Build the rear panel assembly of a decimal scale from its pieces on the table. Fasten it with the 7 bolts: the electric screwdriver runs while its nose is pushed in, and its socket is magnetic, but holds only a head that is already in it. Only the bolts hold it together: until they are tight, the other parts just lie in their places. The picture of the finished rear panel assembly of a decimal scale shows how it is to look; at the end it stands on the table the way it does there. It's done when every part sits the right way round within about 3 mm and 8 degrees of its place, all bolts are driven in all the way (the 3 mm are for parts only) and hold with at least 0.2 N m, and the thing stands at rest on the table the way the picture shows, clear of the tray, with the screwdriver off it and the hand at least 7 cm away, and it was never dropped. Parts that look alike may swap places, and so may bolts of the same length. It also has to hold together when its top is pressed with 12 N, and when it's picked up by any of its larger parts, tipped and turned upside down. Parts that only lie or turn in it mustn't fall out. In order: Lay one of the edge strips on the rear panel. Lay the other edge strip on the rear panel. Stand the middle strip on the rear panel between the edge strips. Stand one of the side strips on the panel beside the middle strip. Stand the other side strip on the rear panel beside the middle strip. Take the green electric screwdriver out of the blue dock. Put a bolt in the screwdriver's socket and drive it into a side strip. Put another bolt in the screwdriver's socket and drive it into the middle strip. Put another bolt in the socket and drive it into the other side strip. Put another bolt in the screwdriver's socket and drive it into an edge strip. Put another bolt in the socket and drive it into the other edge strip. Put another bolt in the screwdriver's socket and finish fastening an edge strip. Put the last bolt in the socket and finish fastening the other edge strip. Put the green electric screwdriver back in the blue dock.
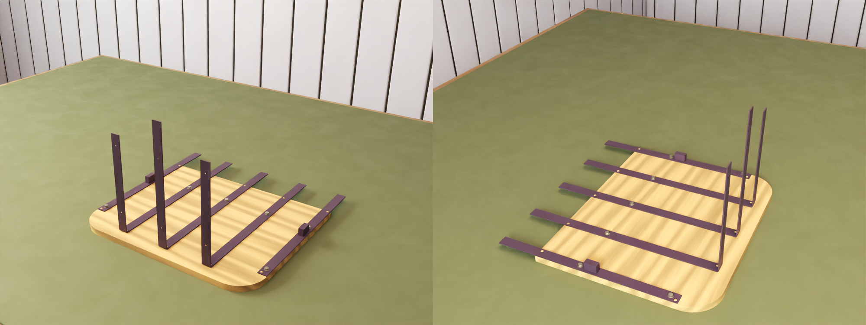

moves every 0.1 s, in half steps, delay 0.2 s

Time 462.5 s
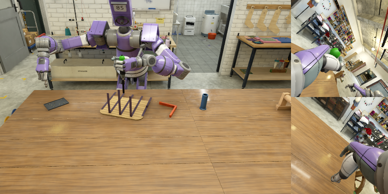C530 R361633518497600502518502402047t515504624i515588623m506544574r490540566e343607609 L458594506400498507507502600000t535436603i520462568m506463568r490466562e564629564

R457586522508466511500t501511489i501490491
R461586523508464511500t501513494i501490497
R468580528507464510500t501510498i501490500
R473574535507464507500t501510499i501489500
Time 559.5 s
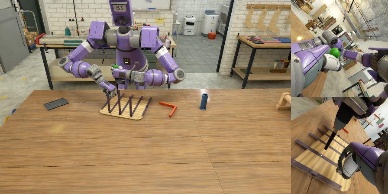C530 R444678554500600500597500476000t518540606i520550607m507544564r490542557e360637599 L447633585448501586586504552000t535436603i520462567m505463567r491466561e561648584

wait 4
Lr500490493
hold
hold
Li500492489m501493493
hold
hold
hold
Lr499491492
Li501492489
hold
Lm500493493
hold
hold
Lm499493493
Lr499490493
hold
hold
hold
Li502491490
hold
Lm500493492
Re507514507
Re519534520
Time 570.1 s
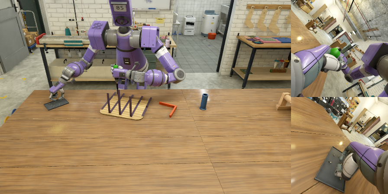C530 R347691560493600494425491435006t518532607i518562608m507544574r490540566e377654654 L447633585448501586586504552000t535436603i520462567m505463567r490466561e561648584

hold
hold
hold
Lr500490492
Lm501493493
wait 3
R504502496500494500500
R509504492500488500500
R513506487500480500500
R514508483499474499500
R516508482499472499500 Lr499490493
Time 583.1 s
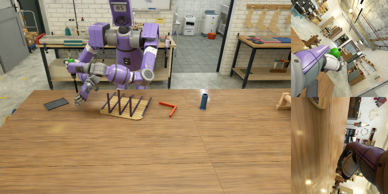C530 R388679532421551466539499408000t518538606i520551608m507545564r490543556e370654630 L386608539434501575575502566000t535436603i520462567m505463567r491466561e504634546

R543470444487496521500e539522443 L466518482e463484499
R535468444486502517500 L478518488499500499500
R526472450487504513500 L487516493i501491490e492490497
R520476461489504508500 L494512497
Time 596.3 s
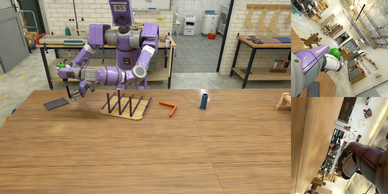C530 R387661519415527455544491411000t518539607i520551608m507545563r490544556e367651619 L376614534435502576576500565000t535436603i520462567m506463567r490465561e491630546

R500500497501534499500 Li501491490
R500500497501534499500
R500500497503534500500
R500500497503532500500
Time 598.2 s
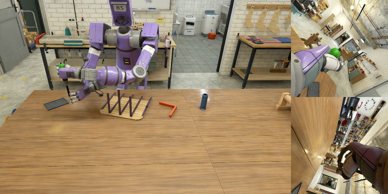C530 R387661520404528503495494400000t517539606i520551608m507545563r490544556e392662601 L376614534435502576576500565000t535436603i520462567m506463567r490465561e491629546

R500506500t501503498i501496497m500500501r500499501
R501508499m500500502e497498497 Li501492490
R503510500r500499501
R501516501t501503499m500499502r500499501
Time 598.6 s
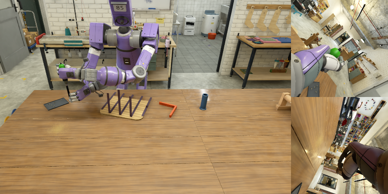C530 R386662520404528503495494400000t517539606i519551608m507545563r490543557e392662602 L376614534435502576576500565000t535436603i520462567m506463567r491465561e491630546

R501518501 Lm499493493
R501512499i500499499r500500501
Rt500503499m500500501r500500501
Rr500500501 Li502492490r499490493
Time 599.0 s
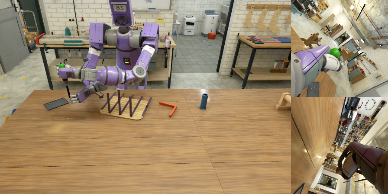C530 R387665520404528503494494400000t517540606i520549607m507544565r490542558e392662602 L376614534435502576576500565000t535436603i520462567m505463567r491465561e491629546

hold
Rr500500501 Lm500493493
hold
Rm500500501
Li501492490
Lr498491492
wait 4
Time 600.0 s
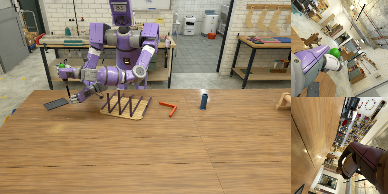C530 R387665520404528503495494400000t517540606i519550607m507544567r490542559e392662602 L376614534435502576576500565000t535436603i520462567m506463567r490465561e491630546

Li501491490m501493493
Lr500490493
hold
hold
hold
Li500492490m500493493
hold
hold
hold
hold
Lm499493493
Li501492490
hold
Lr499491492
hold
hold
hold
Lm500493493
hold
hold
hold
Li502492490m501493493
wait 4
Lr499490493
Li501492490
hold
R507504504503500497500t501503498i501497498m499500499r500500499 L503482500m499493493e506484489
R515510507506498494500m500501498r500500498 L507458502e516464476
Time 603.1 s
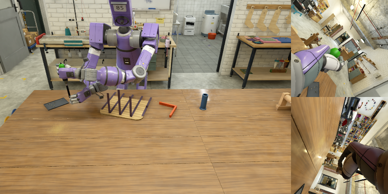C530 R387665520404528503495494400000t517540606i519550607m507544567r490542559e392662602 L376614534435502576576500565000t535436603i520462567m506463567r491465561e491630546

R505514517512494489500m500501498r500501498 L518438505500502497500i500492490
R478516529516490482500 L531430506501506496500
R451514539522488476500m500500499 L539434506501506496500
R437510541523488475500m500500499r500500499 L544440508501506496500e541462477
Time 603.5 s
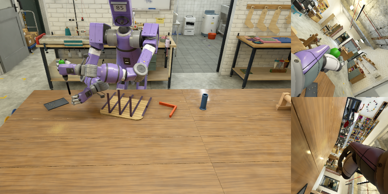C530 R388667521405533503497498400000t518540606i520550607m507545565r490542558e392662603 L378606534436502577577499564000t535436603i520462567m505463567r490465561e494624542

R434506541523488475500 L547450508501506496500
R437506539523486475500 L547456508501506496500
R448504536520488472500e440468541 L548464509501506499500
R463504536520490469500 L551474512i501492490
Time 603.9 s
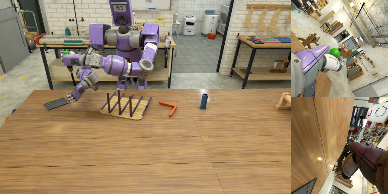C530 R377670530413549501507515401000t518540606i520550607m507545564r490543557e380660614 L387593536439502579579496561000t535436603i520462567m505463567r490465561e503616537

R478504535519490468500 L554484512500504500500m501493493
R490506532518490466500 L555488514
R498506530515490466500 L556494515501502501500
R507504527515492466500 L555500516
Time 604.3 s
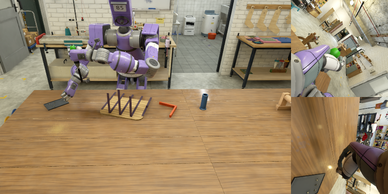C530 R369672538425566502520526405000t518540606i520550607m507545564r490543556e370654622 L398588538441502581581495559000t535436603i520462567m505463567r490465561e513614536

R514504526513494465500 L555508516500500503500
R521504524513494465500 L555510516500500503500
R525504523512494463500 L556512518500500503500
R528504523510496465500 L556512518500500503500i502492490
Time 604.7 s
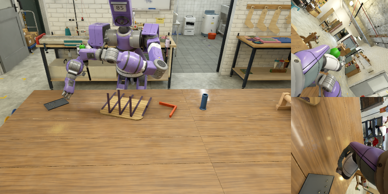C530 R370673544443582505533529410000t518540606i520550607m507545564r490543556e366651627 L410587542441500581581495559000t535436603i520462567m506463567r490465561e524617538

R532504522510496465500 L555516519501500504500m500493493
R536504520512494463500 L556520521501500504500
R542504521512494463500 L556522521499500504500
R546506519510494465500 L559522521499500504500e556522538
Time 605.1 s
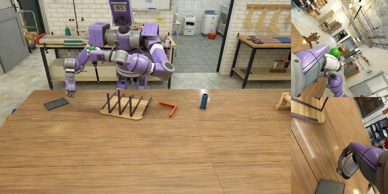C530 R377674549466594510544525414000t518540606i520550607m507545564r490543556e367652629 L422590546440498580580497560000t535436603i520462567m506463567r490465561e536622543

R552506519508494465500 L562526524i501492490m499493493
R560506519508492465500e528522503 L566532528500500503500
R573506518506488466500 L567538532500502506500
R587506516506486469500 L570544535
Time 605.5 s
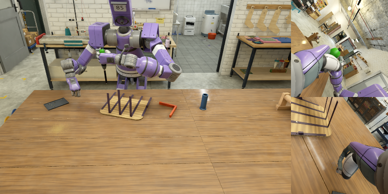C530 R389676553492598516554518418000t518540606i520550607m507545564r490543556e370654630 L435596550439496579580499561000t535436603i520462567m506463567r490465561e548627551

R595506511502484476500 L566546539499504504500
R600504506497482483500e541524491 L560548542497504503500
R605504502493480490500 L550552543497506503500
R603504497490480498500 L542552543496506501500i500492490e534506556
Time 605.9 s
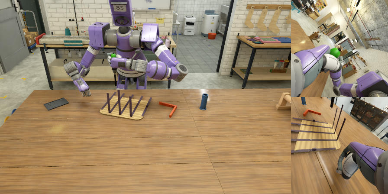C530 R407677557511597520565508424000t518540606i520550607m507545564r490543556e377659629 L449604558440494580580501560000t535436603i520462567m505463567r490465561e561634565

R605504493487480504500 L533554543497506500500m500493493
R609504489484478507500e549520467 L528556543497508500500
R609508489483478508500 L526562541497508500500r499491492
R605514490481480510500 L526568539496508499500m501493493
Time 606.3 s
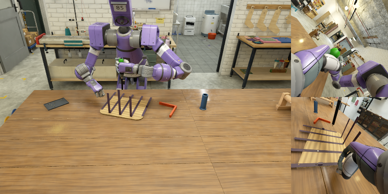C530 R429678556511598516576502435000t518540606i520550607m507545564r490543556e386664625 L459616567443494582582503558000t535436603i520462567m505463567r490465561e570635578

R593526493483482508500 L523574536496506499500
R581538494486484508500 L519580531496506499500e507510533
R554542495491488506500 L512570521i501492490
R528542498496494501500 L507558513
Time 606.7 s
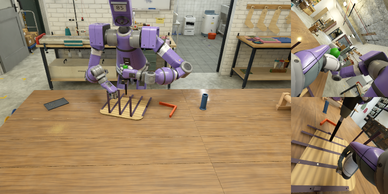C530 R451682553502600504585500447000t518540606i520550607m507545564r490543556e397667618 L464630576447496584584504554000t535436603i520462567m506463567r490465560e573638588

R507528499 L501532504499502499500
R500512500499500499500 Lm500493493
L500502500
hold
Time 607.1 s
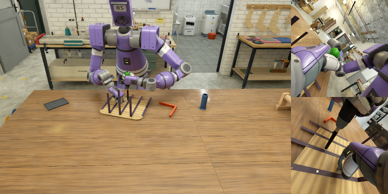C530 R459690553500600500588500452000t518540606i520550607m507545564r490543556e400668619 L466642579448496585585505552000t535436603i520462567m506463567r490465560e572640592

hold
L500498500r499490493
Li502492490
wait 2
Lm499493493
